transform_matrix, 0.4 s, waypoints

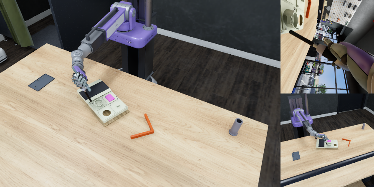R 837 198 190, 94 9 -34, 1 96 29, 0, tips 66 95 79, 21 44 87, 5 36 82, -11 35 78, -27 40 74. Base. Camera 1409 915 1021, -62 -34 -71, -49 87 1
matrix: -0.348 0.013 0.937 0.837 0.274 0.958 0.088 0.198 -0.896 0.288 -0.337 0.190; gripper: 0.000; thumb: 0.066 0.095 0.079; index: 0.021 0.044 0.087; middle: 0.005 0.036 0.082; ring: -0.011 0.035 0.078; little: -0.027 0.040 0.074
base: 0.000 0.000 0.000

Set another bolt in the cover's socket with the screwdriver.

matrix: -0.358 0.011 0.934 0.831 -0.023 1.000 -0.020 0.218 -0.933 -0.028 -0.358 0.216; thumb: 0.064 0.096 0.080; index: 0.021 0.043 0.082; middle: 0.005 0.035 0.076; ring: -0.011 0.035 0.075; little: -0.027 0.039 0.072
